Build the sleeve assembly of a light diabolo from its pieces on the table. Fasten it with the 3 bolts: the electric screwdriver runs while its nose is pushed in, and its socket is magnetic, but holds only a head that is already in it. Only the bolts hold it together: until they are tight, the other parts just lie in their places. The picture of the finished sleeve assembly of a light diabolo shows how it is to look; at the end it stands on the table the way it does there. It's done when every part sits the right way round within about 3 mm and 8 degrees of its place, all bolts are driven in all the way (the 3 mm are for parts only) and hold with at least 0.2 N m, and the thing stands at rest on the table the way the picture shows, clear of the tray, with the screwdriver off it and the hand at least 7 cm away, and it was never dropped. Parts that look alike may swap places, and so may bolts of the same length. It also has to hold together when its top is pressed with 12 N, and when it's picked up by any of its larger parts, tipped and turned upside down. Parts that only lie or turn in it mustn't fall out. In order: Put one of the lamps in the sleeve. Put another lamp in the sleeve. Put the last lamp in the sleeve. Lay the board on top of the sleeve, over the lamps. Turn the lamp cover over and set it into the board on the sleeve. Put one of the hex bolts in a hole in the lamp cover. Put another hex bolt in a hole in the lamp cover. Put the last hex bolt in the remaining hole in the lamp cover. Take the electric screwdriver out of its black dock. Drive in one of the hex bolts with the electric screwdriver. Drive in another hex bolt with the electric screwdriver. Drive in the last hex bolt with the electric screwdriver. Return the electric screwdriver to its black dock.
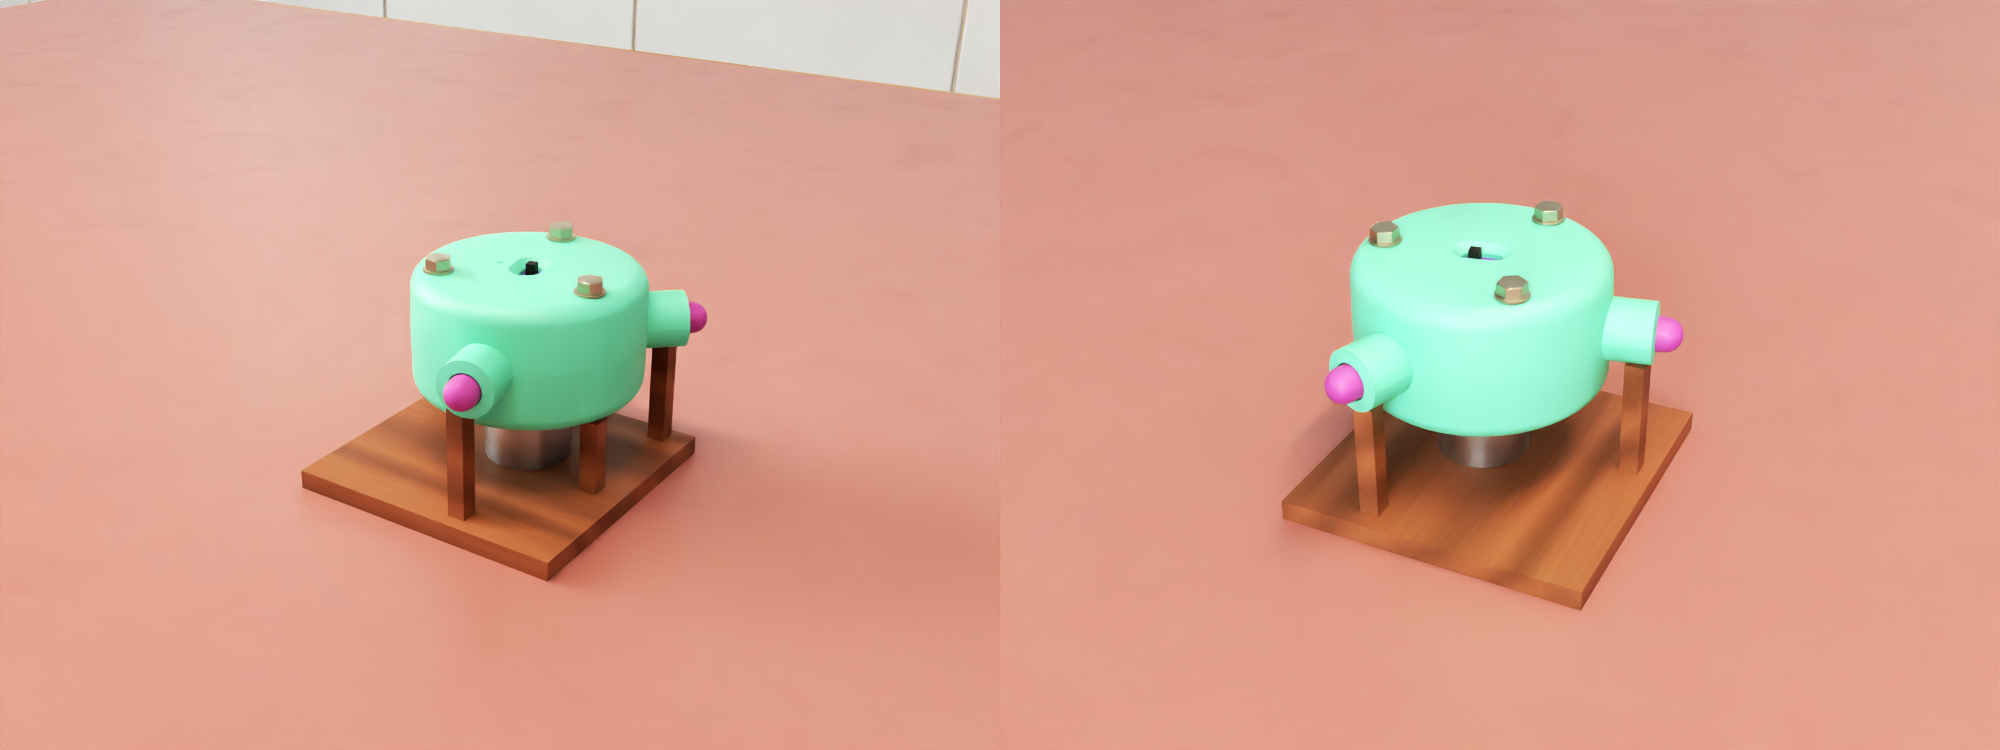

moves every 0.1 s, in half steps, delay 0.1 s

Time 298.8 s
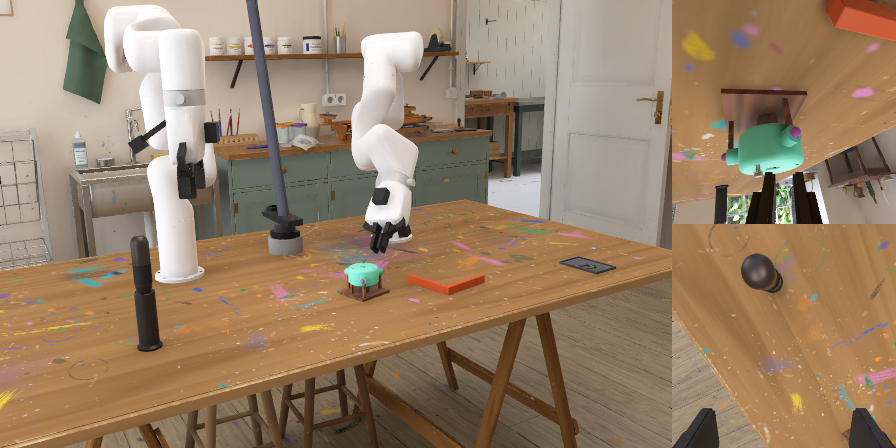C514 R430561540500600500496500600086e389494638 L524609612472574439576478439012e532494715

L586498518490558460500e492500514
L582500517489558462500
L582500517489558464500
L583498515489558464500
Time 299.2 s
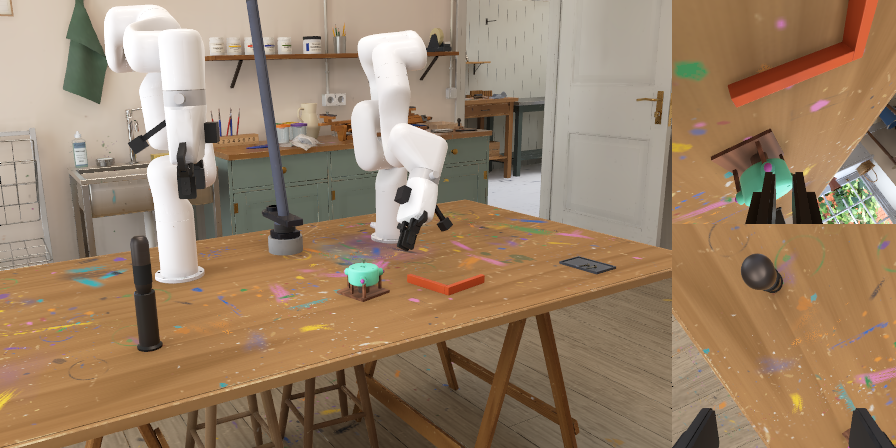C514 R430561540500600500496500600086e389494639 L539609616469577445542459419012e531494717

L579502514490560466500
L581506515490560468500
L583506514487560470500
L585502516487562470500
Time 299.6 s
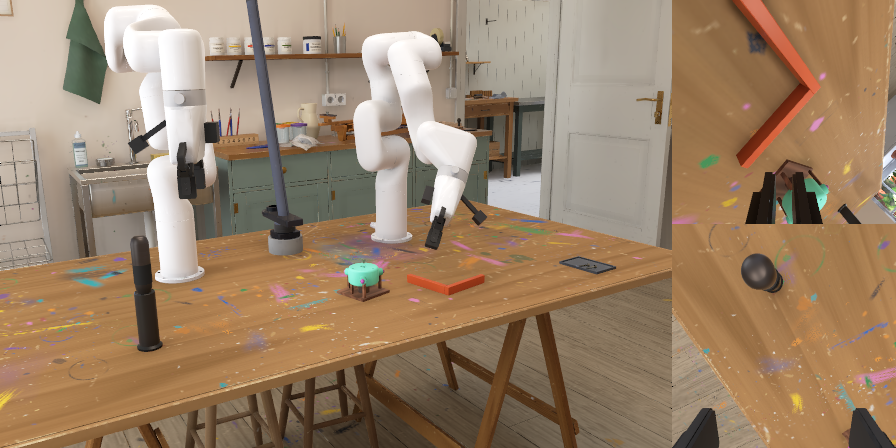C514 R430561540500600500496500600086e389494639 L555610619467581452495448415012e535494715

L580500517489562472500
L581500515489562472500
L581504515486562474500
L581504515486562476500
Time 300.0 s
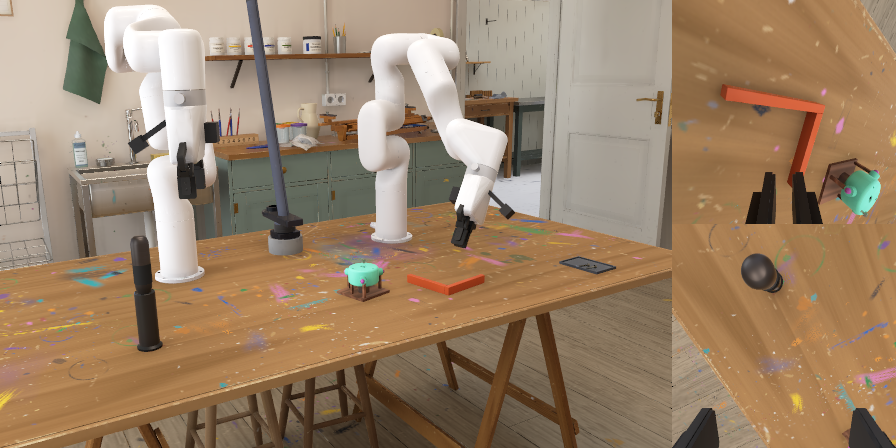C514 R430561540500600500496500600086e389494639 L573610622464585460449447433012e543495712

L585502516485564478500
L582498517487566480500
L581498521487566480500
L579502521484566481500
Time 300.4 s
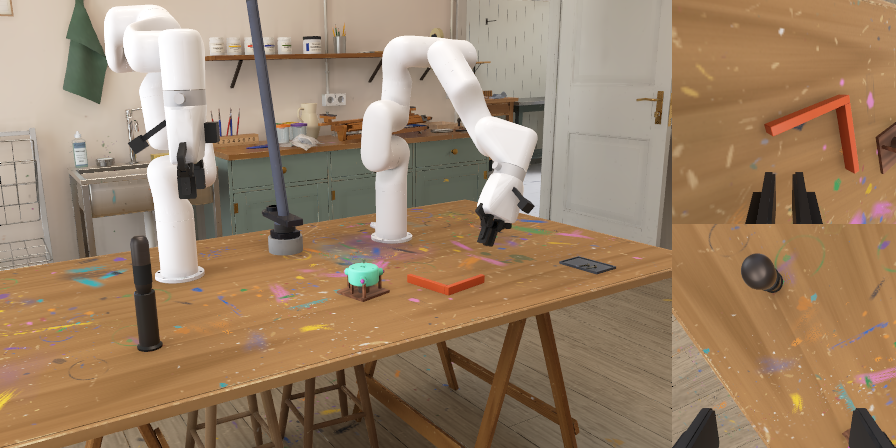C514 R430561540500600500496500600086e389494639 L589610626462587468418452469012e553497708

L580504517484566483500
L579504514485564486500
L581502515483564485500
L582502517483566487500
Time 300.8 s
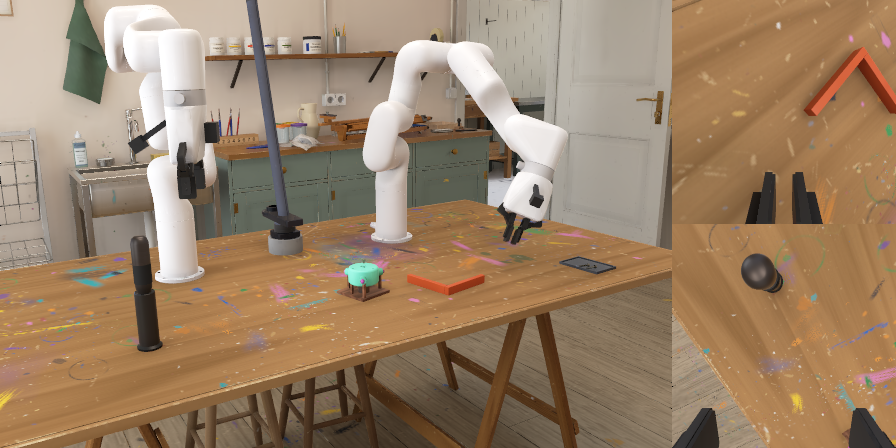C514 R430561540500600500496500600086e389494639 L608611630460589477409464521012e566502704

L578500516484566490500e561534495
L581500515484566492500
L583500514481566493500
L579500513481566495500
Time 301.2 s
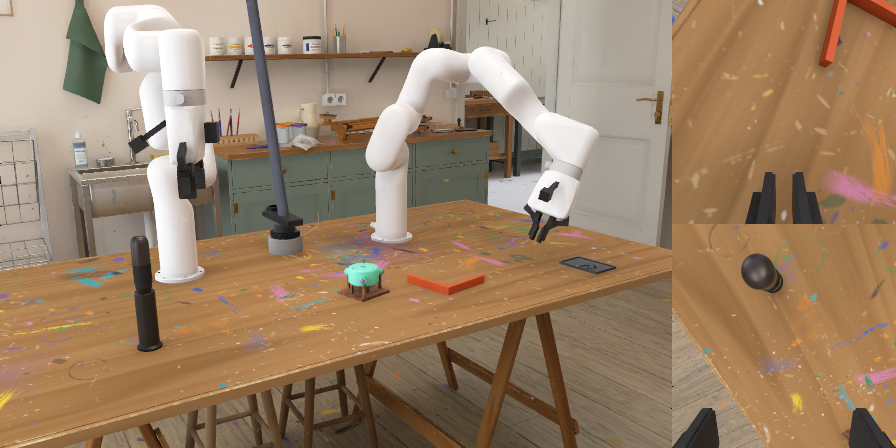C514 R430561540500600500496500600086e389494639 L623611633458590485424474560012e575508704

L583500514481568495500
L580502517483566495500
L576506516482566497500
L573516515482560499500
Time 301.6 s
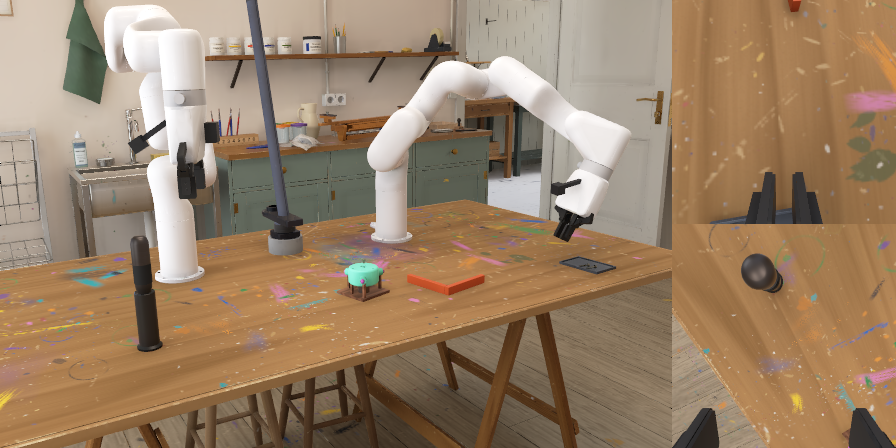C514 R430561540500600500496500600086e389494639 L639611636456590493460487591012e588518701

L567528513483554502500
L547542508489540501500
L529548501494524500500
L511548497
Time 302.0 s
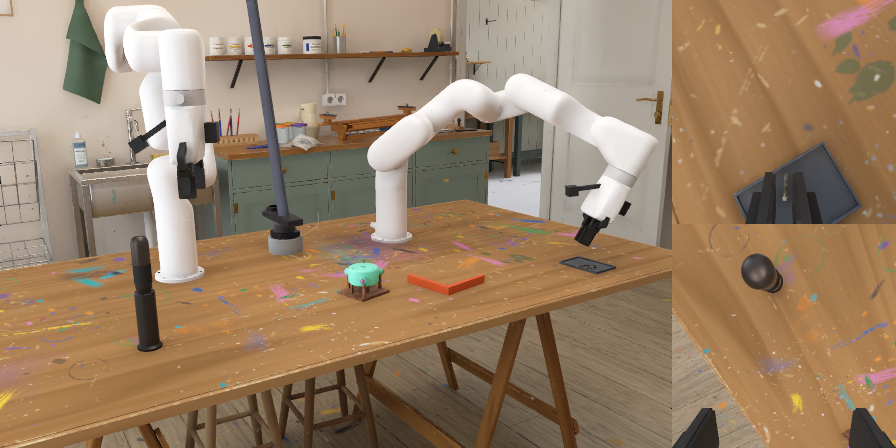C514 R430561540500600500496500600086e389494639 L653616639454589500497498600012e598533698

L504544501
L500528500
L500512500
hold
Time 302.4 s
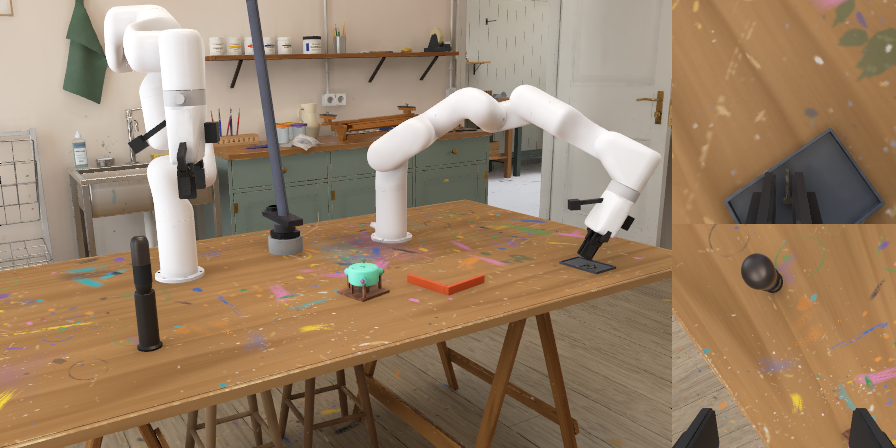C514 R430561540500600500496500600086e389494639 L654625638454589501501499600012e600538697

L500500500
hold
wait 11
L500502500
L501510502500502500500
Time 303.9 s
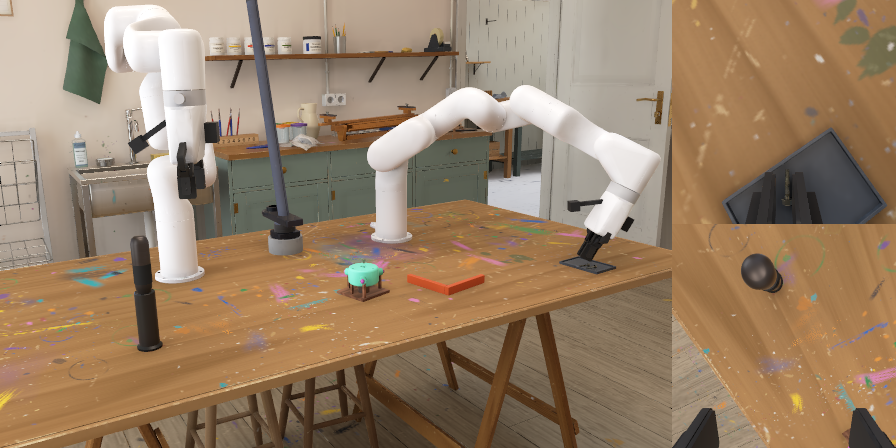C514 R430561540500600500496500600086e389494639 L654625638455589501501499600012e600538697

L500518506
L498520506
L499516502
hold
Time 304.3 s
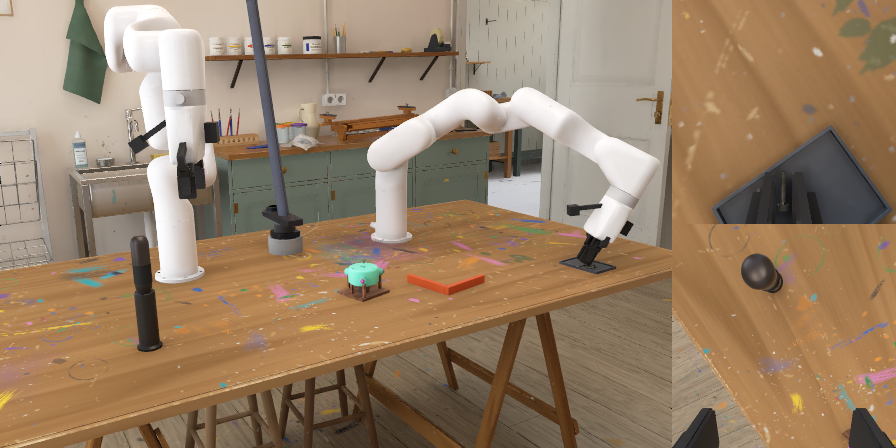C514 R430561540500600500496500600086e389494639 L654628639454589501502499600012e600539697

hold
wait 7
L499504502
L499506502500500500495
hold
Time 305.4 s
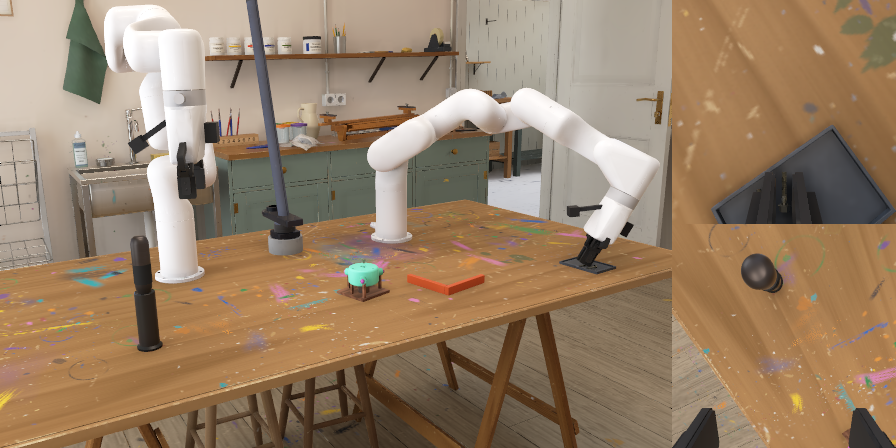C514 R430561540500600500496500600086e389494639 L654629639455589501502500600012e600539697

hold
hold
hold
hold
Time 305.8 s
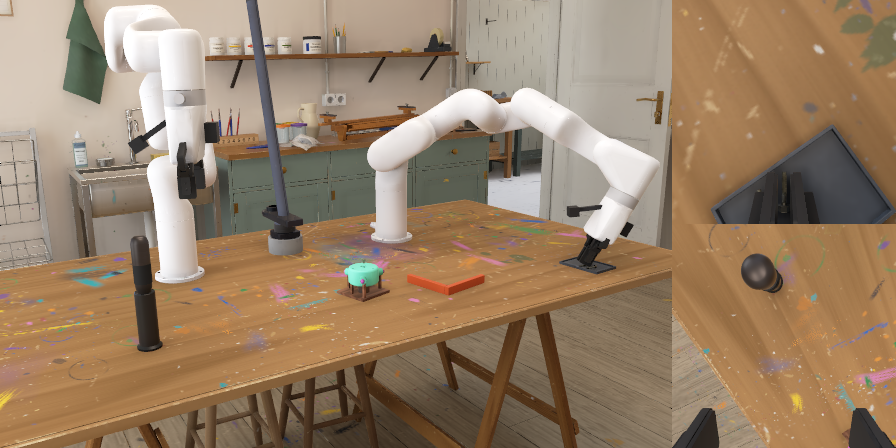C514 R430561540500600500496500600086e389494639 L654629639455589501502500600009e600539697

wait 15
L499496502
L499480502
L500456500
L499434496500498500500
L486432492506492502500
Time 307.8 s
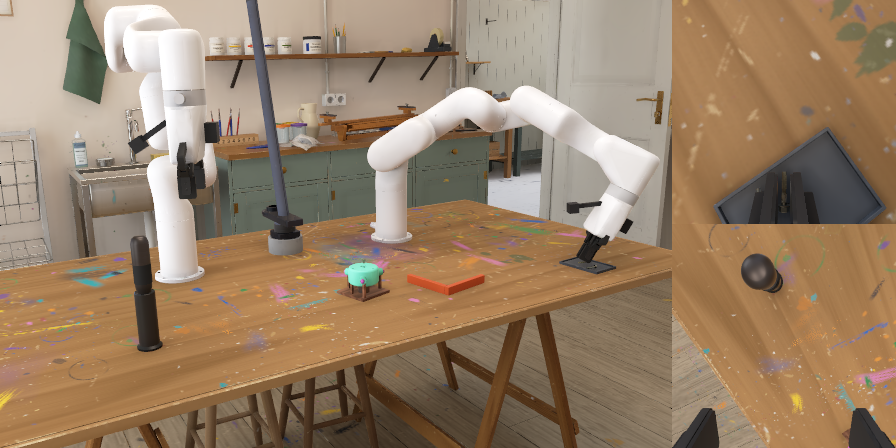C514 R430561540500600500496500600086e389494639 L654625639455589501502500600009e599538697

L460442485515480504500
L432454474526470505500
L413476469534460505500
L401492468540454504500
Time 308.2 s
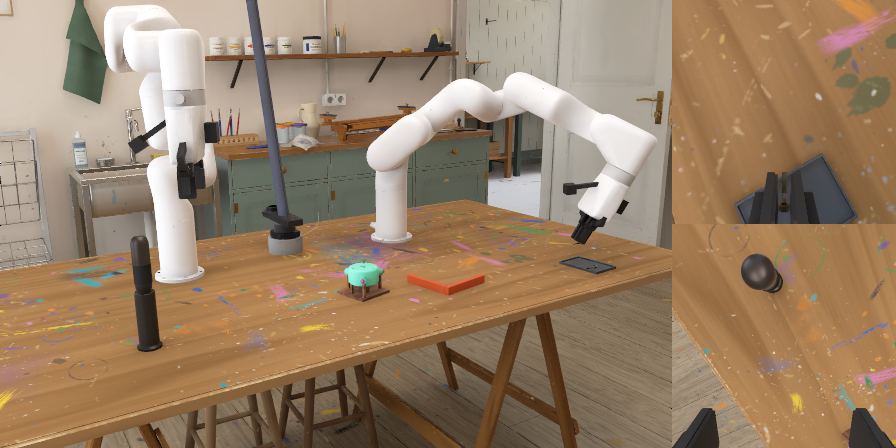C514 R430561540500600500496500600086e389494639 L647613636453588504489490599009e595530697

L395498466543452503500
L392496461541454502500
L396496464541454500500
L392494463543454501500
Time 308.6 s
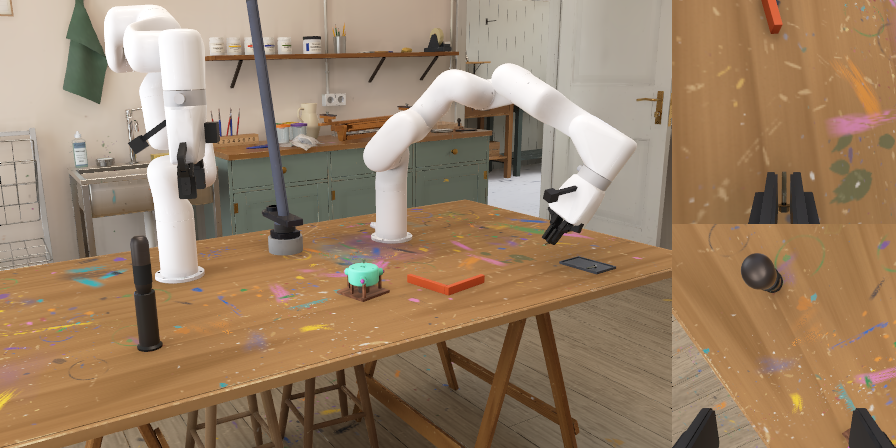C514 R430561540500600500496500600086e389494638 L626612629449585512459463583009e587523692

L389494458544456499500
L390494461544456497500
L396492462544456497500
L396494462545456495500
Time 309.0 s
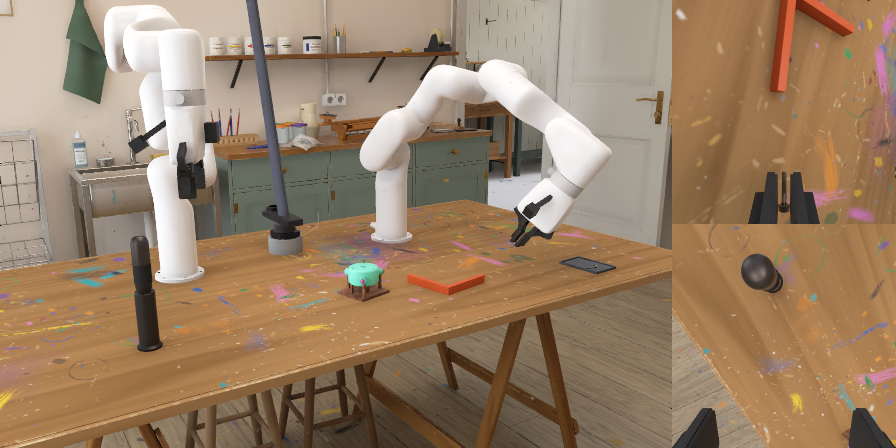C514 R430561540500600500496500600086e389494639 L601610621444580522434441547009e578519685

L392500463547458496500
L394496464545460493500
L397494469546460491500
L391488465548460490500
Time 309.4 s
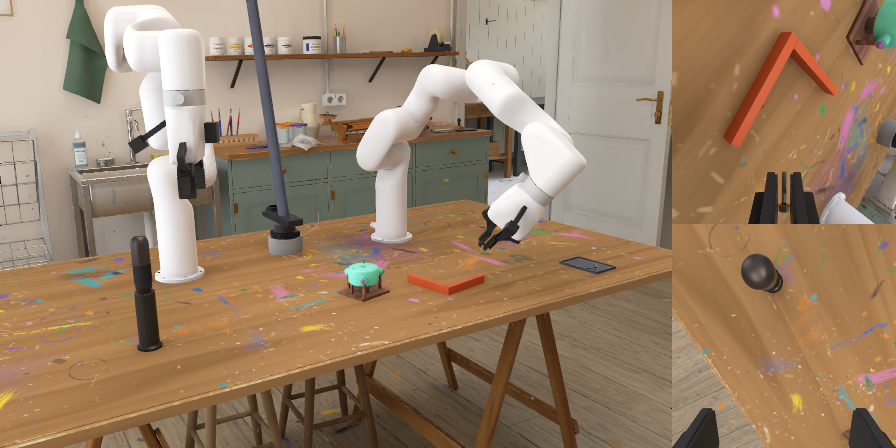C514 R430561540500600500496500600086e389494639 L580609614440574529423436504009e571518680

L389490465548460490500
L393494466548462490500
L391496467549462488500
L387496464549464486500
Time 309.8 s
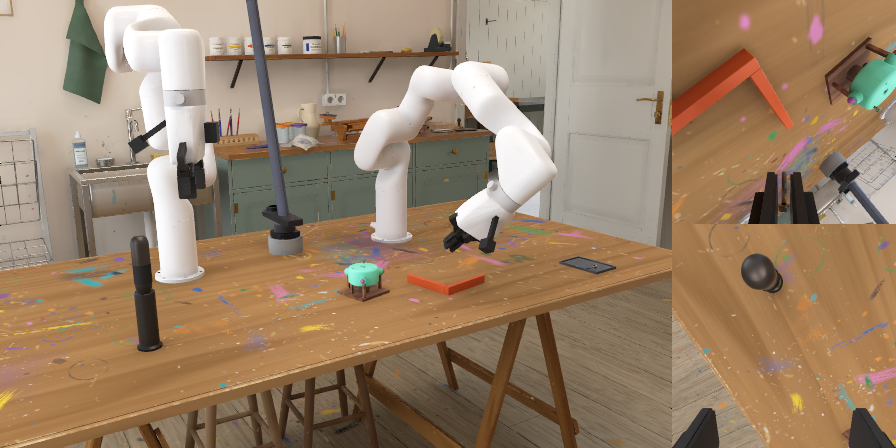C514 R430561540500600500496500600086e389494639 L560608608437569535423445467009e566520675

L394496462549464486500
L396496464549464486500
L398492465550468484500
L406492465545472485500
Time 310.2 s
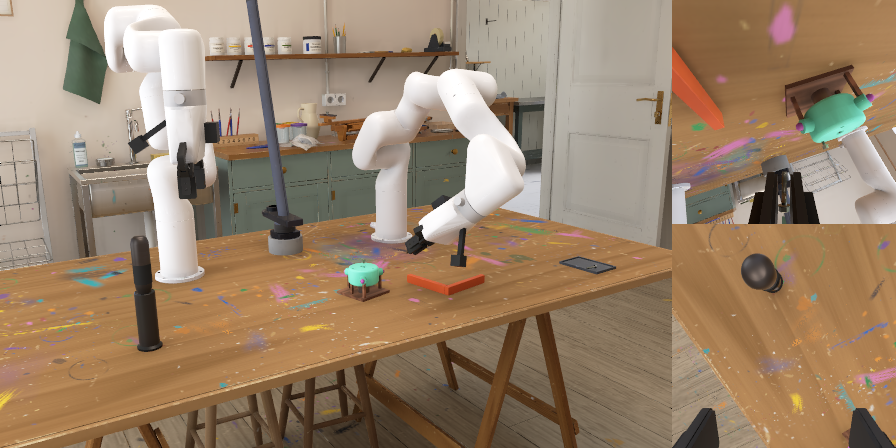C514 R430561540500600500496500600086e389494639 L538607600433561542431471434009e560524667

L422508473538476487500
L449522481525482490500
L474530489514490495500
L491530496
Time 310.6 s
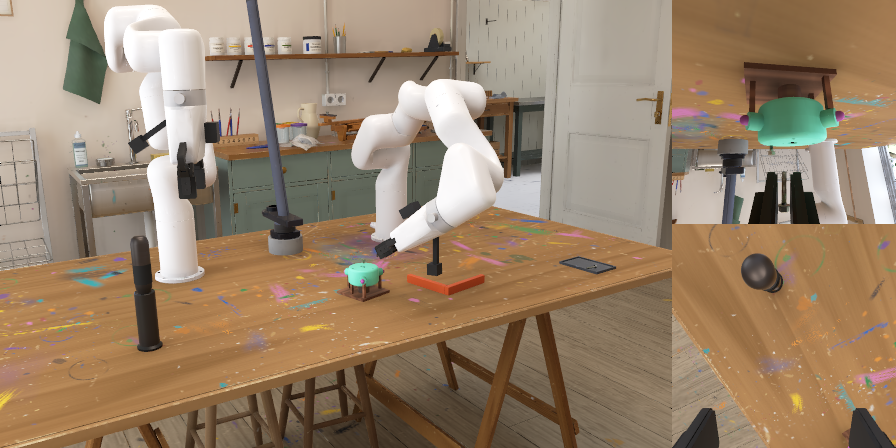C514 R430561540500600500496500600086e389494639 L522608594432556547442498418009e554531661

hold
hold
hold
hold
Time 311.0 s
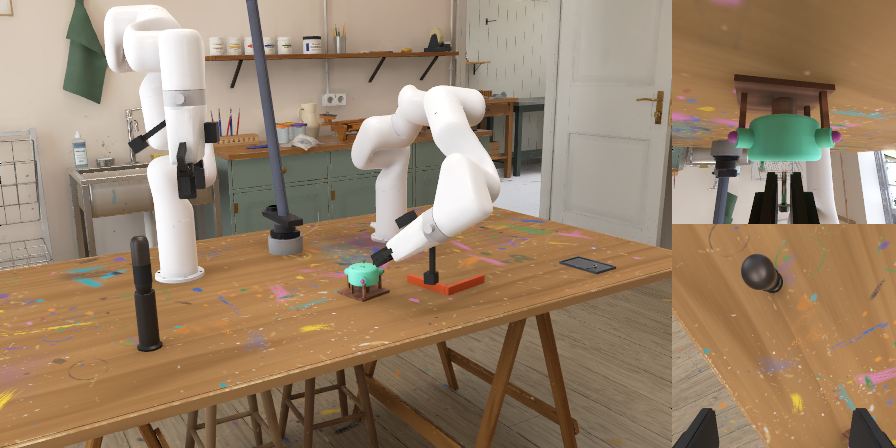C514 R430561540500600500496500600086e389494639 L520611594431555547443500417009e554533660

hold
L500500500
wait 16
L500502500502502499500
L498508499502504499500
L496510501
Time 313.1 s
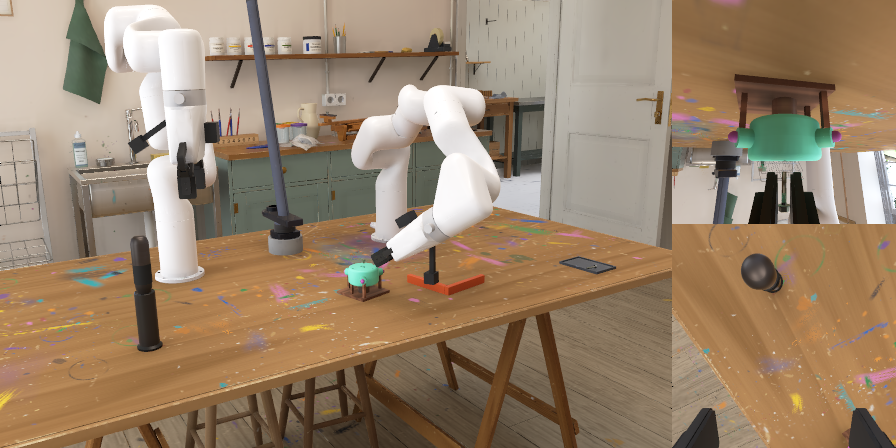C514 R430561540500600500496500600086e389494639 L521611594432555547443500418009e554533659

hold
hold
hold
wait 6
L500502500500502500500
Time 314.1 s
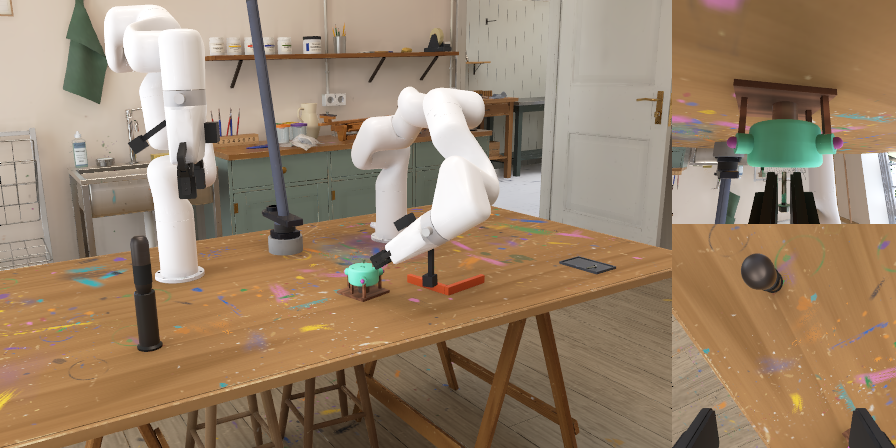C514 R430561540500600500496500600086e389494639 L520613594432555549442501418009e554534659

L500504500
hold
L501504498
hold
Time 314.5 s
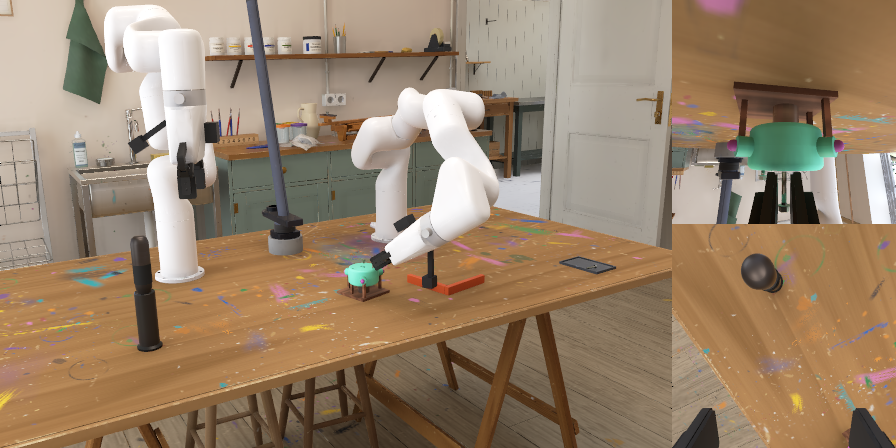C514 R430561540500600500496500600086e389494639 L520613594433555549441501419009e554535658

L500504500
L500502500
L500504500
L500504500
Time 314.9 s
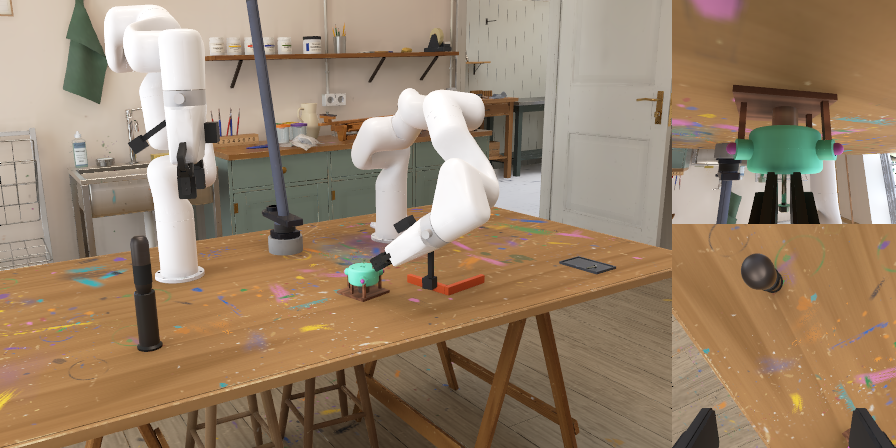C514 R430561540500600500496500600086e389494639 L520614594433555549441501419009e554536658

L500504500
L500506500
L500508500
L500508500
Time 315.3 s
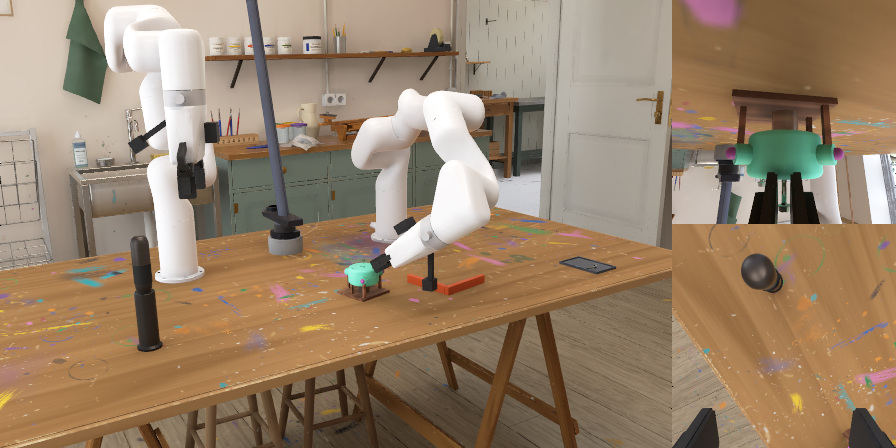C514 R430561540500600500496500600086e389494639 L520615594433555549441501419009e554536658

L500508500
hold
L500502500500500500506
hold
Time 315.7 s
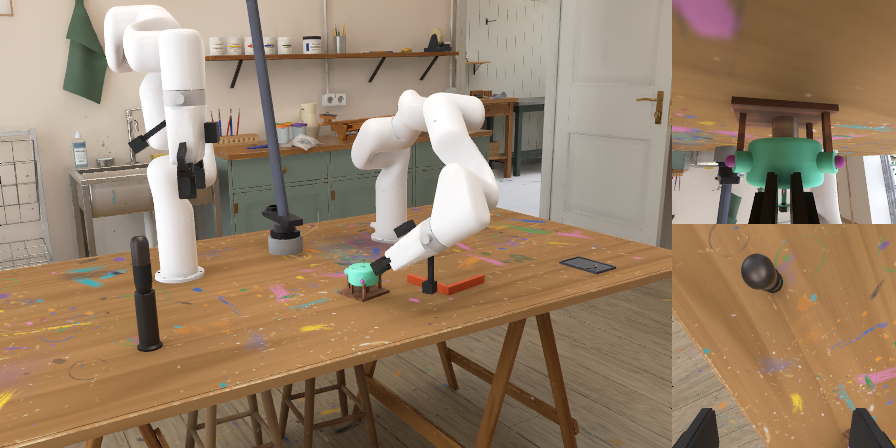C514 R430561540500600500496500600086e389494639 L520616594433555549441501419009e554537658

hold
hold
hold
hold
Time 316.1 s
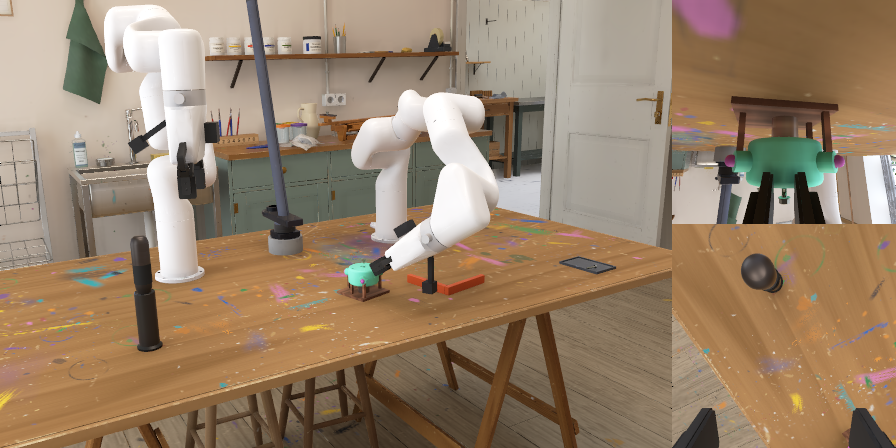C514 R430561540500600500496500600086e389494639 L520616594433555549441501419015e554537658

hold
hold
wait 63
L500498500500500500504
L506484502498502499500
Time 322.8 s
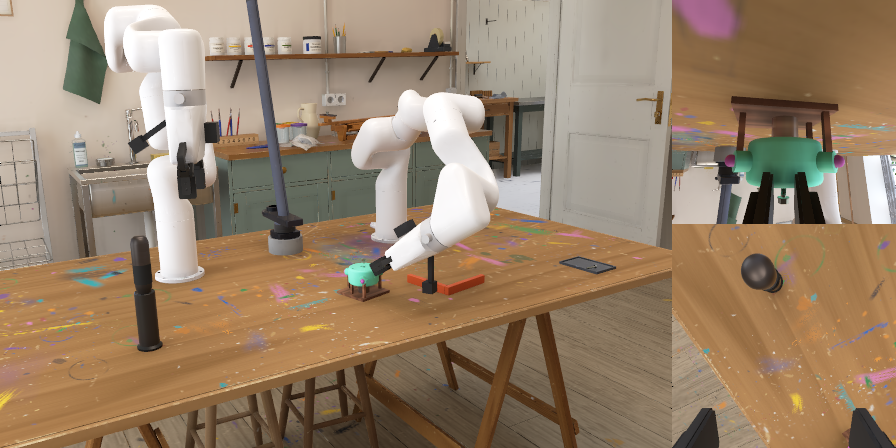C514 R430561540500600500496500600086e389494639 L520616594433555549441501419015e554537658

L515470506493504502500
L544466514482510506497
L573478523470516511500
L592488526460522512500
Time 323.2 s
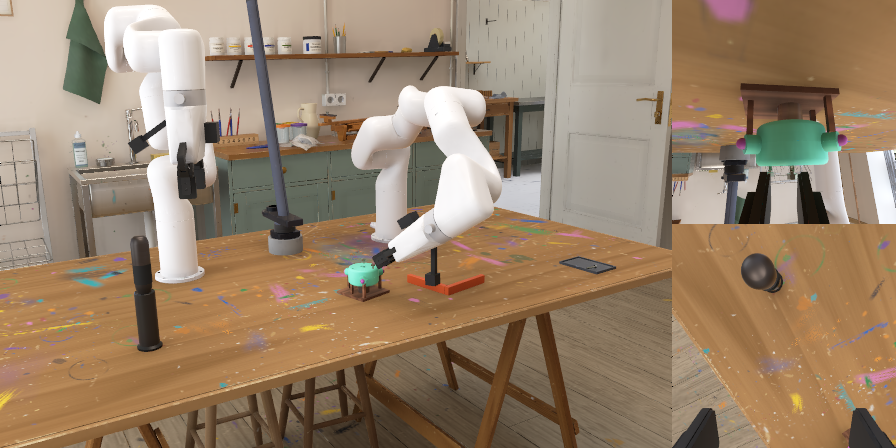C514 R430561540500600500496500600086e389494639 L526611596434558548438493422017e556531662

L602496531453526515500
L601500533453530513500
L602504535456530511500
L603500533454532511500
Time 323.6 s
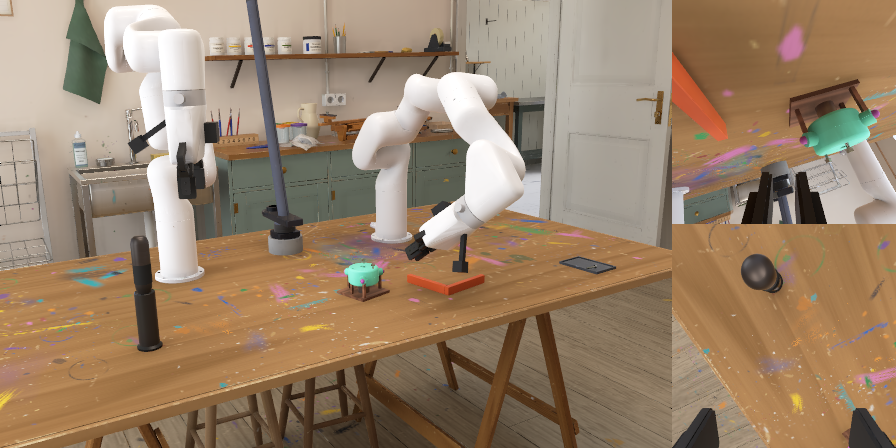C514 R430561540500600500496500600086e389494639 L543611601435564541428467439016e561525668

L603500533454532511500
L605500532454534511500
L608500528454534509500
L613500527453534506500
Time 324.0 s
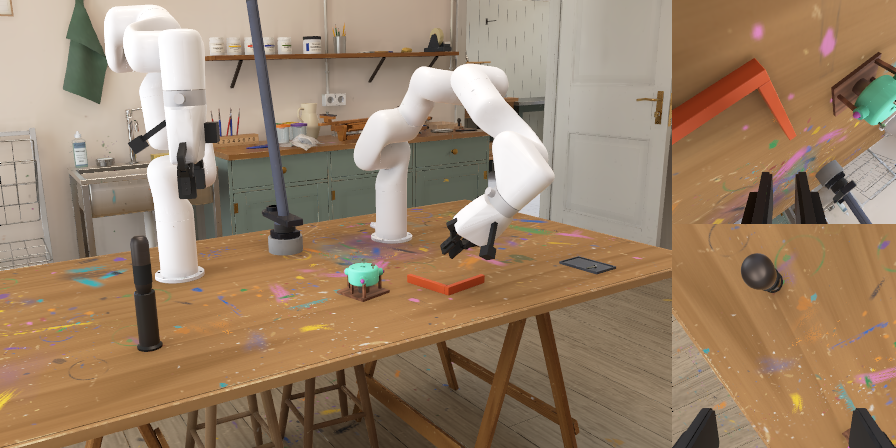C514 R430561540500600500496500600086e389494639 L565611608438571533421445471016e567520676

L614502530455534505500
L606502530458536503500
L604502529456536503500
L605502532456538503500
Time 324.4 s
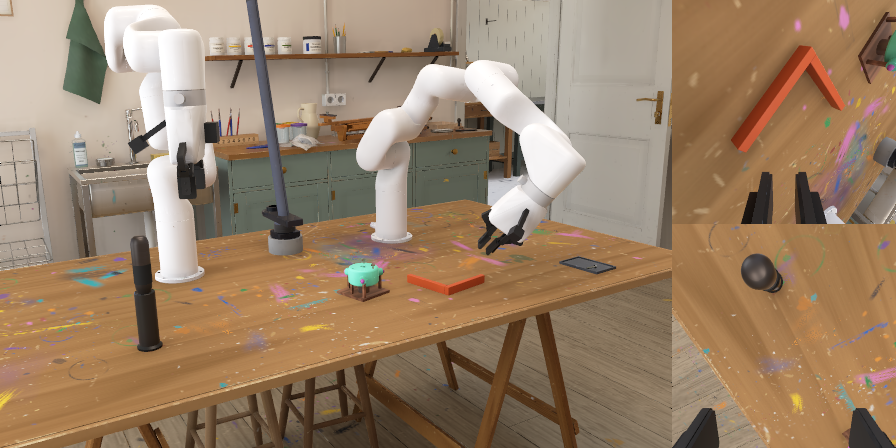C514 R430561540500600500496500600086e389494639 L590611614443579522422439515016e575518683

L605502532456538501500
L605504534457540499500
L608506537459538498500
L607506534459538498500
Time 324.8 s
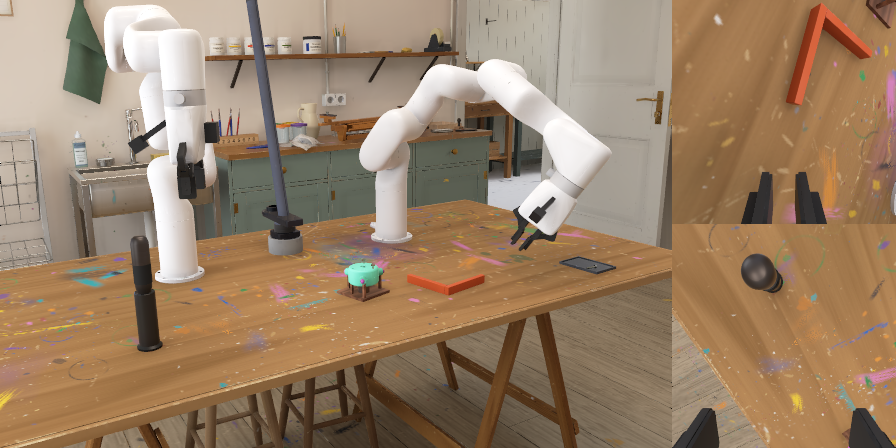C514 R430561540500600500496500600086e389494639 L612612621447584512432449553016e582520689

L602502529459540498500
L606498530460540496500
L605498534460540494500
L609500535461542492500
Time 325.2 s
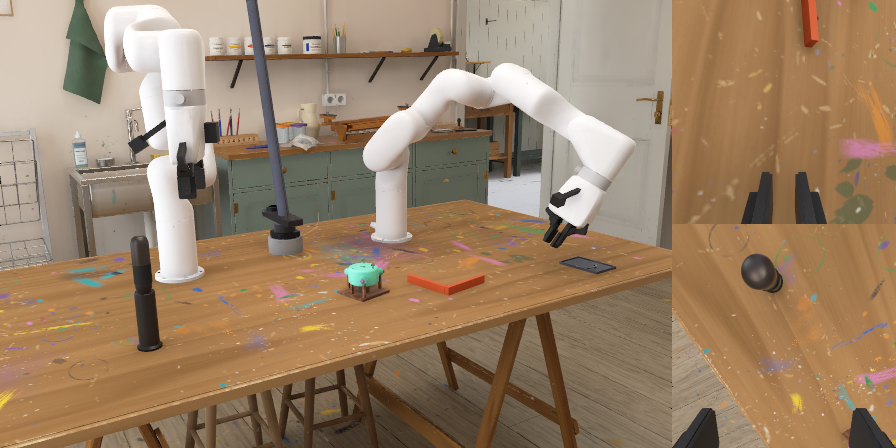C514 R430561540500600500496500600086e389494639 L631612627450586503448467578016e588523693

L609504535461540490500
L592518528467536491500
L571532523475528493500
L541544511485518496500
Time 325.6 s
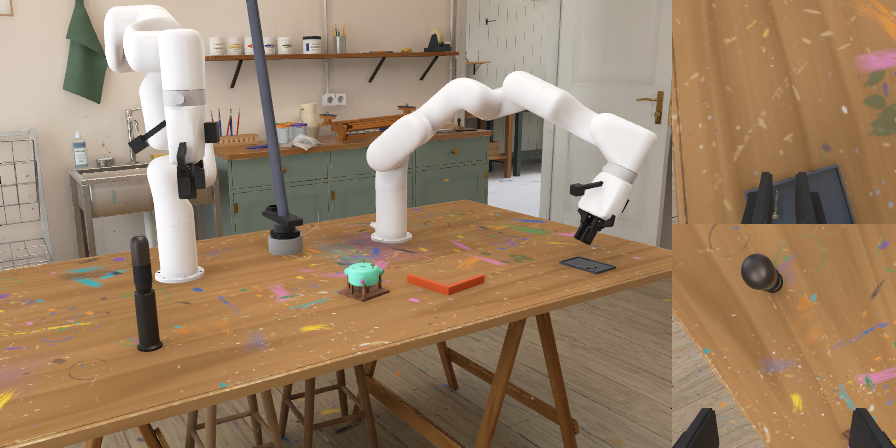C514 R430561540500600500496500600086e389494639 L652613634455589494471492595016e596532697

R500500500 L521548506492508498500
L506544500
L501538502
L499522502
